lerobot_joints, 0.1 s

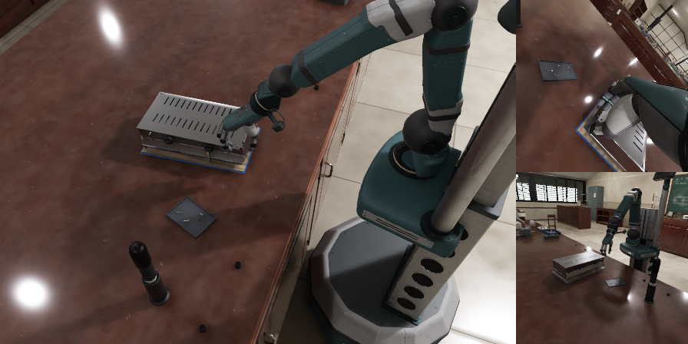R joints -29 3 125 15 2, 463 239 124, -3 1 -100, 89 45 -2, 39, tips 15 20 124, 21 74 125, 4 74 125. Torso joints 466. Base. Camera 13 847 944, 34 -53 -78, -84 -53 -1
{"j1.pos": -28.6, "j2.pos": 3.5, "j3.pos": 125.3, "j4.pos": 15.2, "j5.pos": 2.3, "grip.pos": 41, "thumb_x.pos": 15.1, "thumb_y.pos": 19.9, "thumb_z.pos": 124.3, "index_x.pos": 21.0, "index_y.pos": 74.0, "index_z.pos": 125.3, "middle_x.pos": 3.8, "middle_y.pos": 74.1, "middle_z.pos": 125.2, "t1.pos": 466.2, "forward.pos": 0.0, "left.pos": 0.0, "turn_left.pos": 0.0}

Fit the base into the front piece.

{"j1.pos": -28.8, "j2.pos": 4.5, "j3.pos": 126.7, "j4.pos": 12.3, "j5.pos": -0.1, "grip.pos": 41, "thumb_x.pos": 15.5, "thumb_y.pos": 20.4, "thumb_z.pos": 124.3, "index_x.pos": 20.9, "index_y.pos": 73.6, "index_z.pos": 125.3, "middle_x.pos": 3.9, "middle_y.pos": 73.6, "middle_z.pos": 125.1, "t1.pos": 466.2, "forward.pos": 0.0, "left.pos": 0.0, "turn_left.pos": 0.0}
